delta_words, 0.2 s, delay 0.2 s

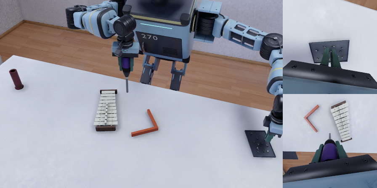R -67 696 958, -1 100 1, -100 -1 7, 38. L 562 918 738, 0 100 0, -33 0 -95, 8. Base. Camera 965, 0 67 75, 100 0 0

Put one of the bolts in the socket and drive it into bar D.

R up 2 close 36 L right 1 down 12 near 2 cw 38 open 1
